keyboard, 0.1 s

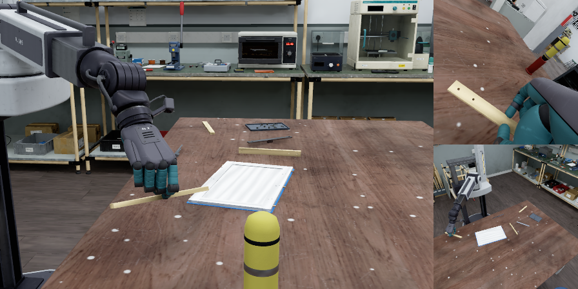R -100 313 787, 0 100 0, 54 0 -84, 0, tips 18 35 104, 19 60 104, 7 33 70, -8 28 65, -17 31 57. Base. Camera 1165, 0 26 97, 100 0 0

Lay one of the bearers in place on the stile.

> w1 B 4 -13 0.0
